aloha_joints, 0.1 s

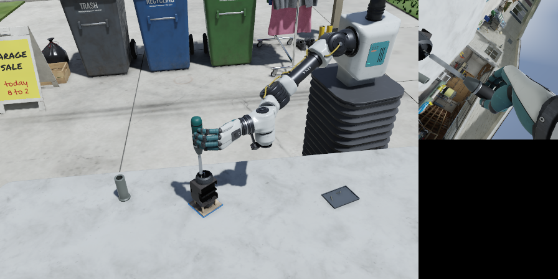R joints 26 60 62 -29 -58 -10, 380 -841 1078, -48 -88 -3, 88 -48 -4, 30, tips 15 21 124, 21 66 124, 4 65 126, -12 65 122, -28 63 109. Torso joints 288. Base. Camera 1325 -998 1750, -80 16 -58, 24 97 -6
[0.462, 1.040, 1.087, -0.513, -1.019, -0.172, 0.31, 0.015, 0.021, 0.124, 0.021, 0.066, 0.124, 0.004, 0.065, 0.126, -0.012, 0.065, 0.122, -0.028, 0.063, 0.109, 0.288, 0.000, 0.000, 0.000]

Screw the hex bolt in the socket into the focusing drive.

[0.462, 1.038, 1.083, -0.517, -1.017, -0.168, 0.16, 0.012, 0.054, 0.113, 0.021, 0.053, 0.120, 0.005, 0.051, 0.120, -0.012, 0.059, 0.120, -0.028, 0.063, 0.109, 0.288, 0.000, 0.000, 0.000]
